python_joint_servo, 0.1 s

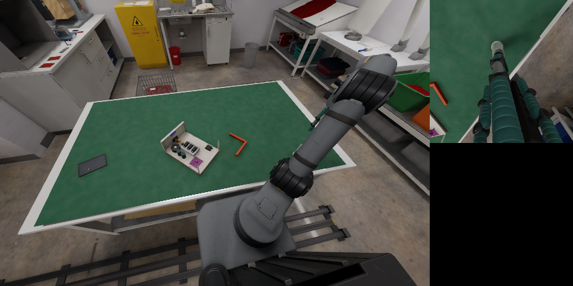R joints 57 -1 27 78 -26 90 -67, 369 -458 245, 0 1 -100, -27 -96 -1, 60. Torso joints 707. Base. Camera 12 153 773, 58 -13 -80, -22 -98 0
arm.servo_j([0.998, -0.024, 0.468, 1.357, -0.462, 1.568, -1.164])
arm.gripper.move(0.060)
torso.move(0.707)
base.move(0.000, 0.000, 0.000)

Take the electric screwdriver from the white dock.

arm.servo_j([0.995, -0.021, 0.473, 1.387, -0.444, 1.523, -1.148])
arm.gripper.move(0.057)
